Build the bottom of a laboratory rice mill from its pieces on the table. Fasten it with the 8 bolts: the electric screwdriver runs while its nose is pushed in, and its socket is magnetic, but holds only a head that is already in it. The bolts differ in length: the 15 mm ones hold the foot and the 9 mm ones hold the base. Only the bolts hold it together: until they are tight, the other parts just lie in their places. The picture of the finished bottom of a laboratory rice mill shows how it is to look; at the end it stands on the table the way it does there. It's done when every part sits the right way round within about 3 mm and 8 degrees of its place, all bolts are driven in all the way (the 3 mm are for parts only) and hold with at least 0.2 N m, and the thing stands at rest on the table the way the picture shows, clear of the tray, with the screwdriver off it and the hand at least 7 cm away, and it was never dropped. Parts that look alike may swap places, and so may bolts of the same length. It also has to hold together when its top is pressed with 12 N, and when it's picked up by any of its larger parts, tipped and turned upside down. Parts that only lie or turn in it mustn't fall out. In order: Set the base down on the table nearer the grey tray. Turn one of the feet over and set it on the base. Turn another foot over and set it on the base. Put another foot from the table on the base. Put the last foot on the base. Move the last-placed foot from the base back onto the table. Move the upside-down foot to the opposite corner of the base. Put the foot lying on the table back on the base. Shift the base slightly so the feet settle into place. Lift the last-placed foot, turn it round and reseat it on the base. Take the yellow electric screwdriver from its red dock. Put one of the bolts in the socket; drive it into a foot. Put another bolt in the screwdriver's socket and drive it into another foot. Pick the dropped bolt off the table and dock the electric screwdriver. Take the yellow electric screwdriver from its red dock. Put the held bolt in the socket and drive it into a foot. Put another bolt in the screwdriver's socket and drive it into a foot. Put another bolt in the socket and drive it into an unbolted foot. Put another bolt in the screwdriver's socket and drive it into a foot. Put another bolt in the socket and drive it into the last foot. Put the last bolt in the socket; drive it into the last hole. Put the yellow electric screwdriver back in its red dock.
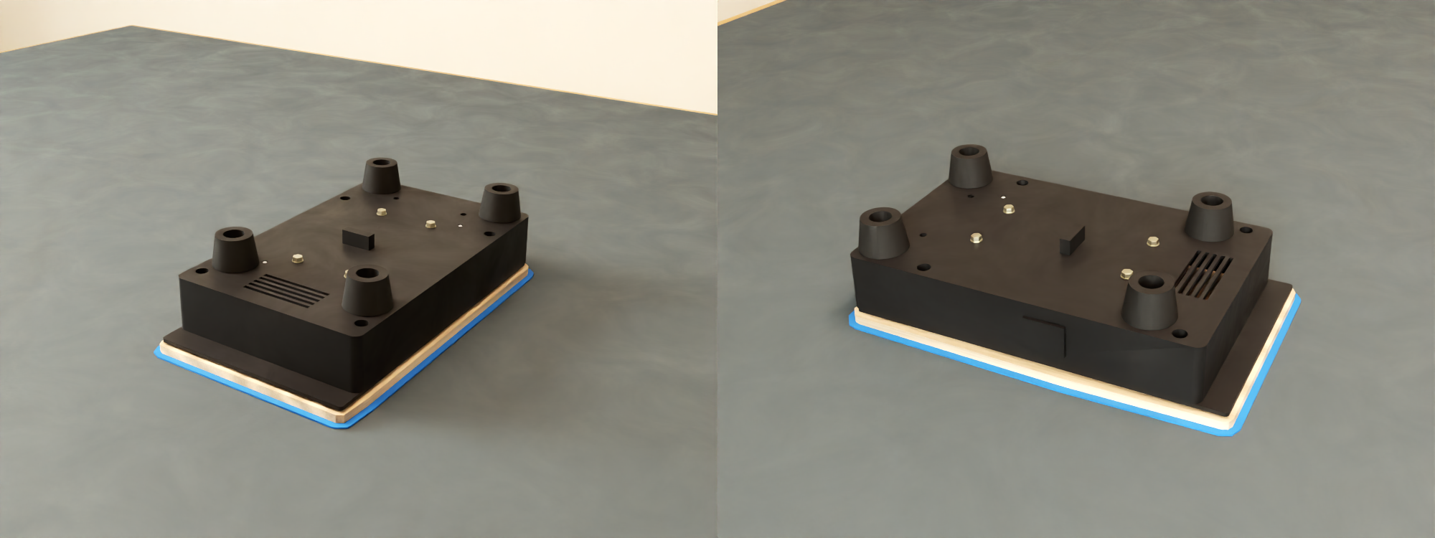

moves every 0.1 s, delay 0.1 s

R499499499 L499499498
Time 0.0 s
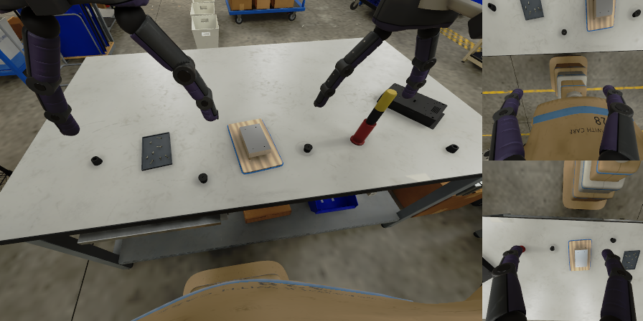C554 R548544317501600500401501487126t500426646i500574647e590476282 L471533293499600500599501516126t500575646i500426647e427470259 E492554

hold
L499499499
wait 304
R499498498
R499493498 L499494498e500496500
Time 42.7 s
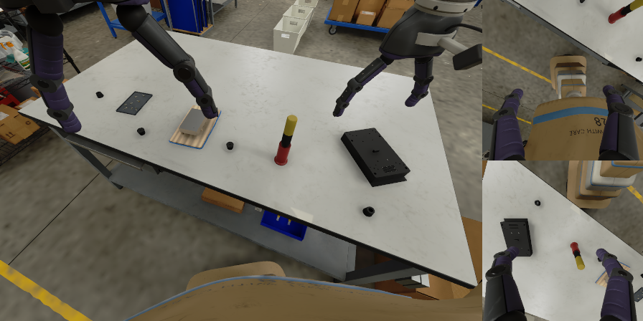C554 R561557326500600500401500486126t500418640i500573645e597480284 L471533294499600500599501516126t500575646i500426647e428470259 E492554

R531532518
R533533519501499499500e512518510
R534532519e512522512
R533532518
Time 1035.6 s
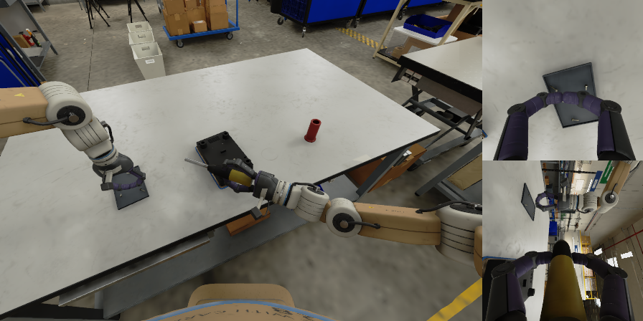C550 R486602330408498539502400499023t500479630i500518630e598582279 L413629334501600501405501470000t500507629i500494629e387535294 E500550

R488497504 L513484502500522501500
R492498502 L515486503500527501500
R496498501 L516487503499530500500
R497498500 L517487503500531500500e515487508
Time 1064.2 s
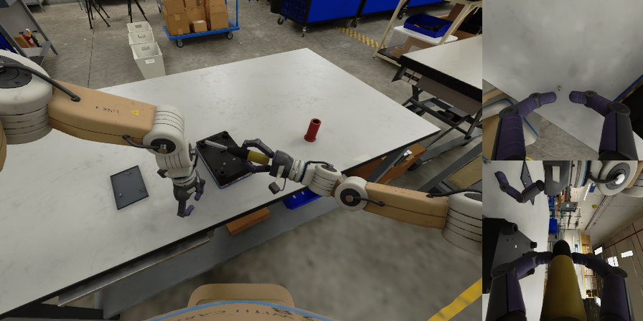C550 R499602346408498540502400500023t500479630i500518631e601578282 L463636323500600499536501593017t500517630i500483631e423533306 E500550

L505503499
L502504499
L499504500
L497502500
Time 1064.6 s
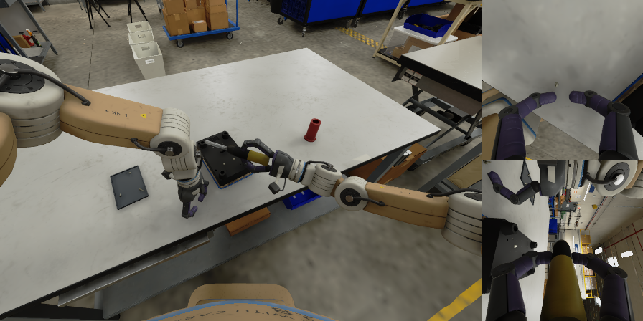C550 R499602346408498540502400500023t500479630i500518631e600578282 L465638323500600499536501593017t500517630i500483631e426534307 E500550

L496500500
L496499500
L496499500
L496498500
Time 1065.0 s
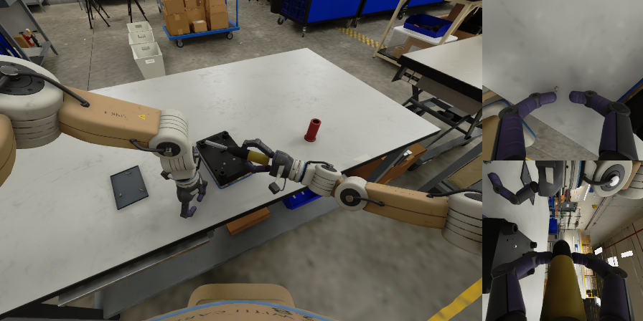C550 R499602346408498540502400499023t500479630i500518631e601578282 L464639323500600499536501593017t500517630i500483631e425535306 E500550

L496498500
L496498501
L497497501
L498494500
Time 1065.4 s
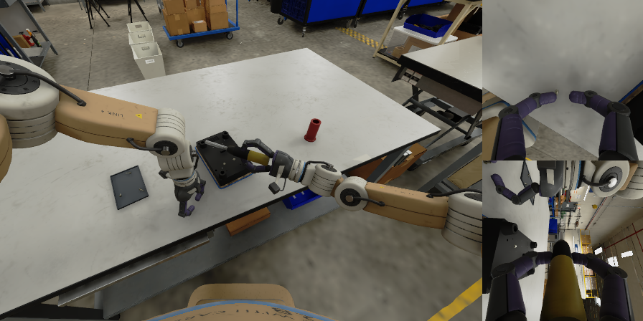C550 R499602346408498540502400500023t500479630i500518631e601578282 L462638324500600499536501593017t500517630i500483631e424535306 E500550

L499491499
L498491497
L495492495500501501500
L494494495
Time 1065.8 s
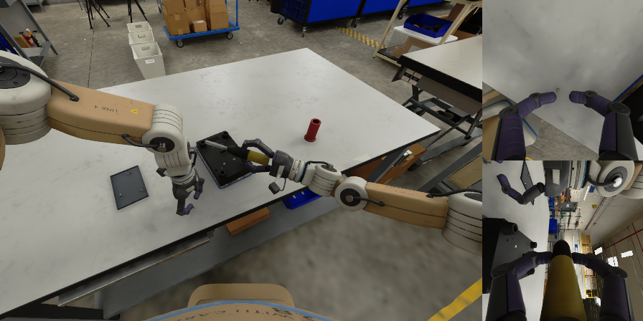C550 R499602346408497540503400499023t500479630i500518631e601578282 L461636324499600499536501593017t500517630i500483631e423533306 E500550

L494496495500500500500
L495498496
hold
hold
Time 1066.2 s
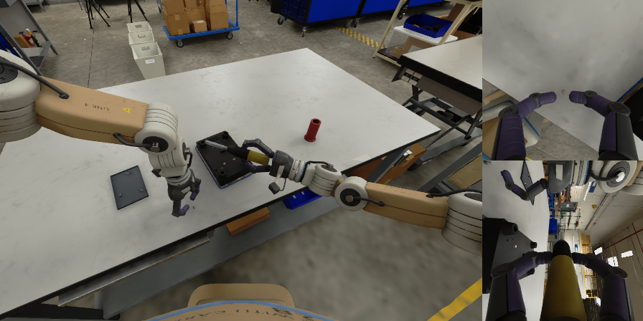C550 R499602346408498540502400499023t500479630i500518631e601578282 L459635323499600499537501593017t500517630i500483631e420531306 E500550

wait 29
L500499499
L502500499
L505501499
L508502499
L509502500
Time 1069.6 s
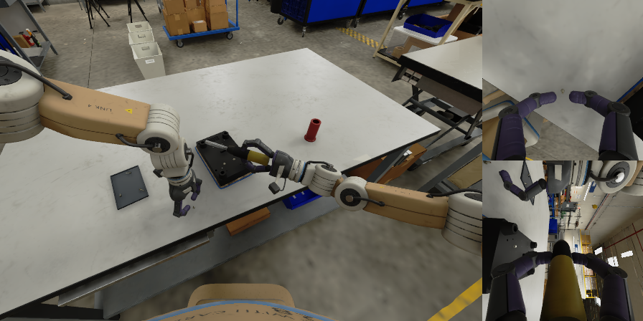C550 R499602346408498540502400500023t500479630i500518631e601578282 L461635323499600499537501593017t500517630i500483631e421532306 E500550

L509502500
L508503500
L505504500
L501504499
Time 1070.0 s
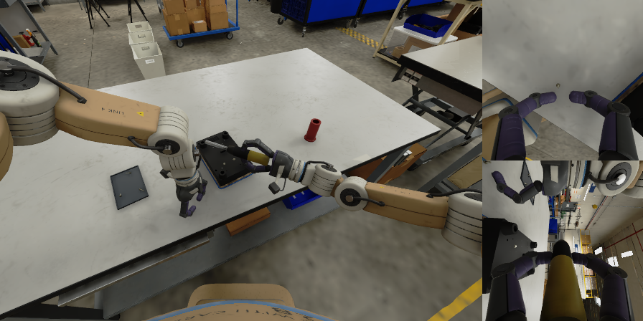C550 R499602346408498540502400500023t500479630i500518631e600578282 L464637323499600499537502593017t500517630i500483631e425534306 E500550

L498503500
L497502500
L496500500
L496499500
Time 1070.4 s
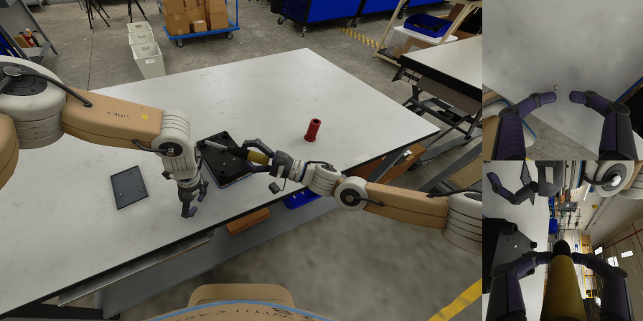C550 R499602346408498540502400500023t500479630i500518631e601578282 L464639323499600499537501593017t500517630i500483631e426535307 E500550

L496498500
L496498500
L495499500
L496498501
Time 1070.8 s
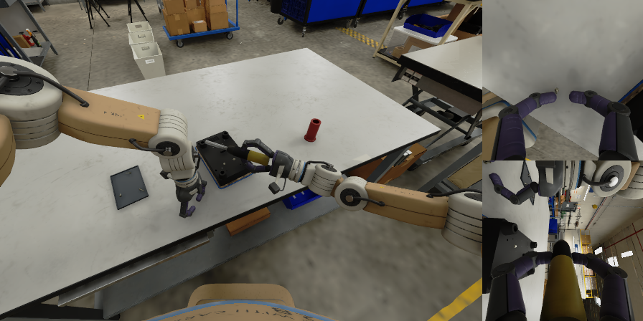C550 R499602346408498540502400500023t500479630i500518631e601578282 L463639324499600499537501593017t500517630i500483631e424535306 E500550

L497497500
L498494500
L498491499
L498491498
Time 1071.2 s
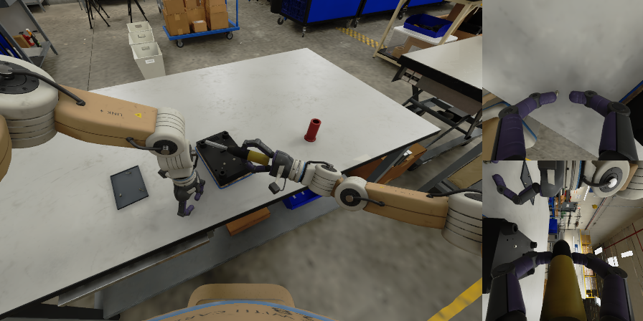C550 R499602346408498540502400500023t500479630i500518631e601578282 L462638324499600499537501593017t500517630i500483631e423534306 E500550

L496493496
L494494495
L494496496
L496498496
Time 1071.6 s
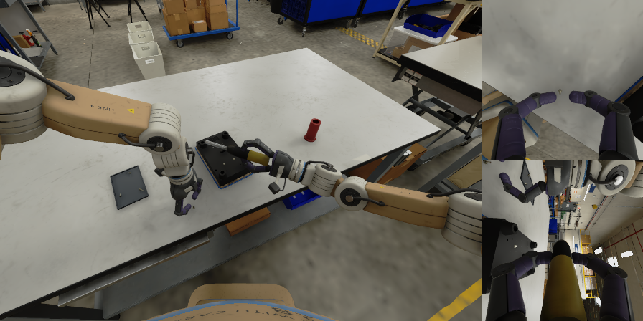C550 R499602346408497540503400499023t500479630i500518631e601578282 L460635323499600499537501593017t500517630i500483631e421532306 E500550

hold
hold
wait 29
L500499499
L502500499
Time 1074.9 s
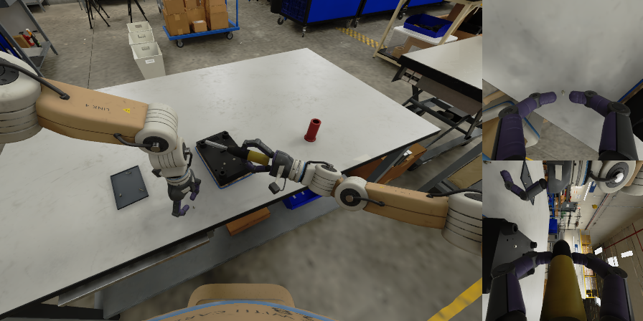C550 R499602346408498540502400500023t500479630i500518631e601578282 L459635323499600499537501593017t500517630i500483631e420532306 E500550

L505501499
L508501499
L510501499
L510502500
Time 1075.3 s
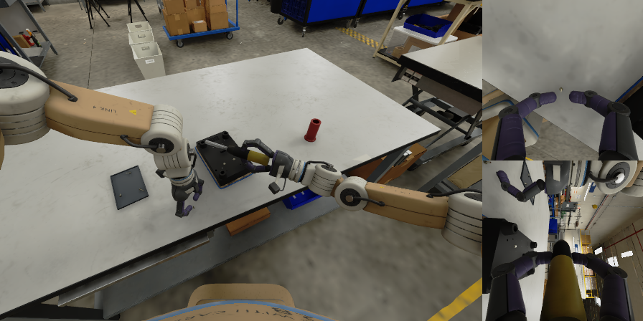C550 R499602346408498540502400500023t500479630i500518631e601578282 L462636323499600499537501593017t500517630i500483631e422533306 E500550

L508503500
L505503500
L502503500
L499503500
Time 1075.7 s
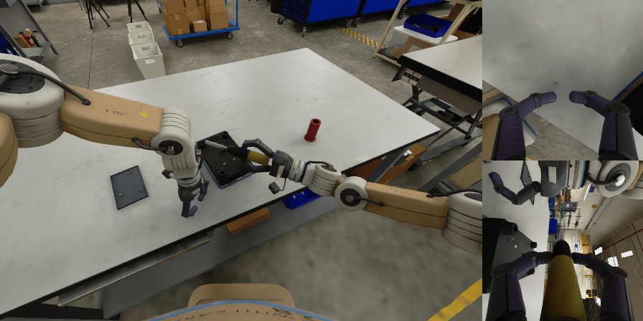C550 R499602346408498540502400500023t500479630i500518631e600578282 L465637323499600499537502593017t500517630i500483631e426534307 E500550

L497502500
L496501500
L495500500
L495499500
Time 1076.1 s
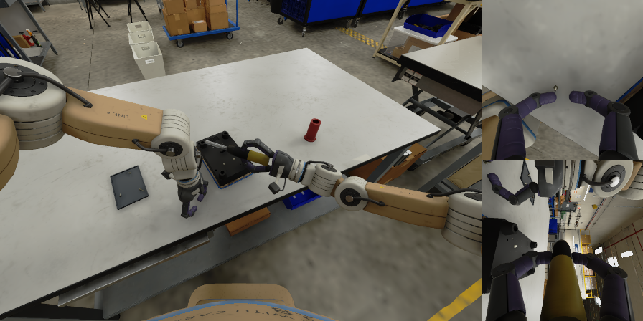C550 R499602346408498540502400500023t500479630i500518631e601578282 L464639324499600499537501593017t500517630i500483631e426535307 E500550

L496498501
L496498501e499497500
Re498498503 L495498500
L496497499
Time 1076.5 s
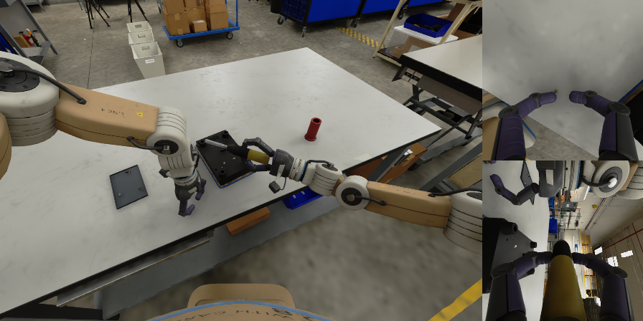C550 R499600346408498540502400500023t500479630i500518631e601576282 L462637324499600499537501593017t500517630i500483631e424533306 E500550

L498493500
L498493498
L498490498
L497492496
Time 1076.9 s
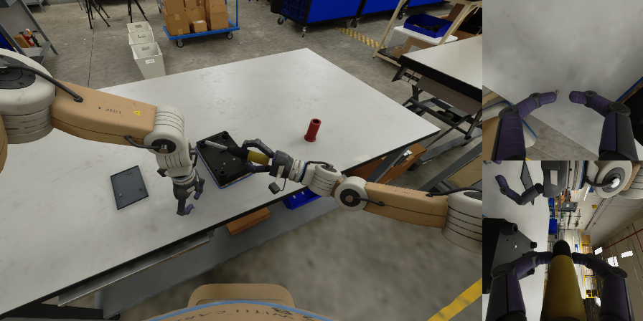C550 R499602346408497540503400499023t500479630i500518631e600577282 L462636324499600499537501593017t500517630i500483631e424532306 E500550

L495495495
L494496495
L495497497
L497498498
